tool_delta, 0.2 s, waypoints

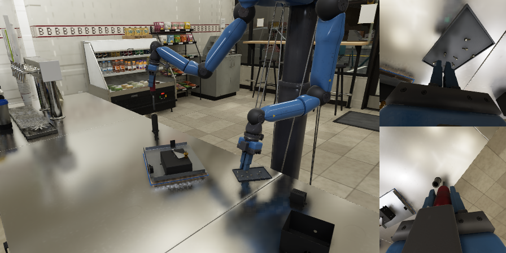R -246 301 1584, -21 98 2, 8 0 100, 37. L 225 559 986, -20 97 -16, 59 -1 -80, 10. Base. Camera 597, -1 35 94, 100 3 0

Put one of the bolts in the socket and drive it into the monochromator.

R500500499500500500464 L504500506500500500501
